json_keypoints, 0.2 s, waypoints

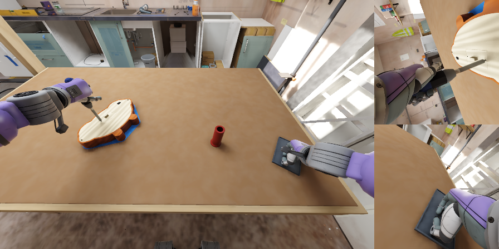R 412 -397 759, 0 1 -100, 83 -56 0, 3, tips 18 34 106, 18 60 107, 6 44 74, -10 41 66. L 606 439 946, 60 71 -37, -76 65 4, 0, tips 64 -97 79, 21 -30 74, 5 -28 62, -11 -27 54. Base. Head 0 50. Camera 180 0 1249, 64 0 -77, 0 -100 0
{"right": {"points": [411.5, -397.7, 878.9, 401.9, -390.5, 758.9, 421.2, -403.4, 758.8], "thumb": [17.6, 33.5, 106.1], "index": [18.5, 59.7, 107.4], "middle": [5.8, 43.8, 74.0], "ring": [-10.0, 40.6, 65.6]}, "left": {"points": [534.6, 353.3, 990.0, 598.8, 445.3, 946.2, 613.9, 432.3, 945.5], "thumb": [63.9, -96.8, 78.9], "index": [20.6, -29.9, 74.4], "middle": [5.2, -27.7, 61.9], "ring": [-11.0, -26.8, 53.8]}, "base": [0.0, 0.0, 0.000], "head": [0.000, 0.871]}

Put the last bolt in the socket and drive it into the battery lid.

{"right": {"points": [410.7, -396.9, 879.7, 402.5, -390.5, 759.7, 419.0, -401.8, 759.6], "thumb": [17.6, 38.5, 106.1], "index": [18.5, 55.7, 107.4], "middle": [6.6, 43.8, 73.2], "ring": [-9.9, 40.6, 65.7]}, "left": {"points": [534.8, 353.9, 989.5, 598.5, 446.1, 945.4, 614.0, 432.7, 944.5], "thumb": [64.0, -96.2, 79.4], "index": [21.2, -31.3, 67.4], "middle": [5.3, -31.1, 58.3], "ring": [-11.2, -30.0, 50.5]}, "base": [0.0, -0.5, 0.000]}
